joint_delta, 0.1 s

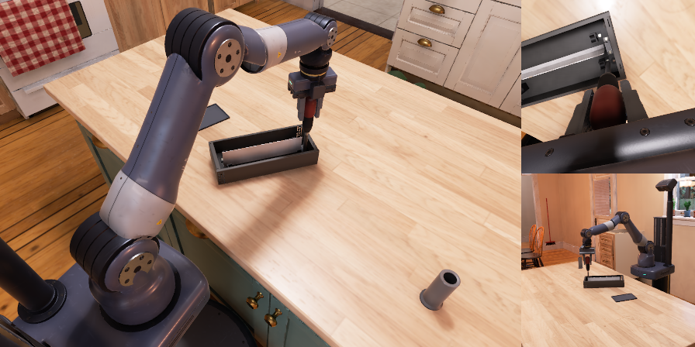R joints 9 48 53 -1 79 -56, 630 -88 173, 0 -2 -100, 74 -67 1, 34. Torso joints 430. Base. Camera -71 -369 748, 58 35 -74, 53 -85 0

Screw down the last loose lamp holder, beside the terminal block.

R499501502501496501466 B500500500
